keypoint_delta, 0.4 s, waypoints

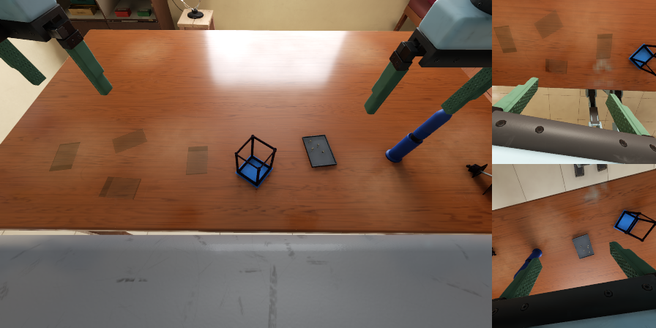R 250 208 224, 0 100 0, -100 0 0, 110. L -277 197 265, 0 100 0, 98 0 -20, 110. Base. Head 0 60. Camera 1278, 0 87 50, 100 0 0

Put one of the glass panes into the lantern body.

R500498500500500500500500500 L391610522471500442527500558 B500500500 E499499
